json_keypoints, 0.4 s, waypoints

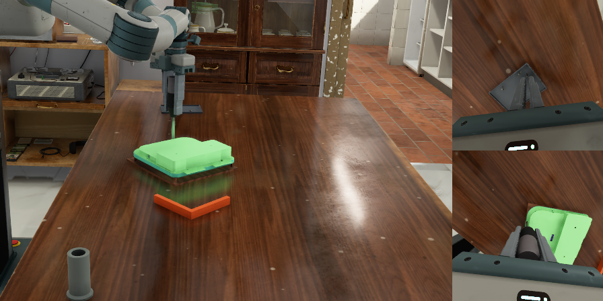R 504 -143 134, -1 -1 -100, 63 -78 0, 35. L 477 296 37, 0 -1 -100, -91 41 0, 9. Base. Camera 544 -1973 654, 6 94 -33, 100 -5 4
{"right": {"points": [506.0, -141.9, 254.3, 487.0, -121.2, 134.4, 521.4, -164.1, 134.2]}, "left": {"points": [477.5, 297.3, 156.7, 464.0, 302.3, 36.7, 490.3, 290.6, 36.7]}, "base": [0.0, 0.0, 0.000]}

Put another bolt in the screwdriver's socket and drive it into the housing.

{"right": {"points": [506.0, -142.2, 252.1, 490.0, -125.3, 132.3, 518.1, -160.5, 132.0]}, "left": {"points": [477.5, 297.4, 156.7, 463.6, 302.5, 36.7, 490.5, 290.5, 36.7]}, "base": [0.1, 0.1, 0.000]}
